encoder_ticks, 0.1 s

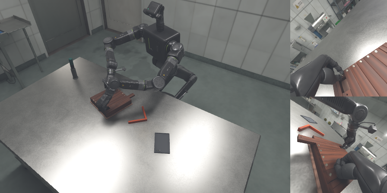R joints 82 24 -88 91 46 -32 35, 572 74 37, 22 28 -93, 60 71 36, 0, tips 34 68 98, 21 43 63, 5 40 64, -10 38 59, -22 37 55. L joints 74 22 -47 61 35 -73 31, 720 221 56, 0 0 -100, -100 -10 0, 0, tips 9 -40 125, 23 -50 125, 6 -45 69, -10 -42 61, -22 -40 56. Torso joints 190. Base. Camera 1043 1152 1059, -43 -59 -68, -81 59 1
2979,2319,1042,3089,2568,1687,2450,0,34,68,98,21,43,63,5,40,64,-10,38,59,-22,37,55,2892,2304,1514,2741,2442,1222,2396,0,9,-40,125,23,-50,125,6,-45,69,-10,-42,61,-22,-40,56,190,0,0,2048

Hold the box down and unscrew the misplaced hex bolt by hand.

2963,2315,1037,3079,2544,1686,2452,0,32,56,107,21,42,64,5,40,64,-10,38,59,-22,37,55,2894,2302,1515,2738,2443,1223,2394,0,16,-45,124,21,-45,123,6,-45,68,-10,-42,61,-21,-40,55,189,0,0,2048
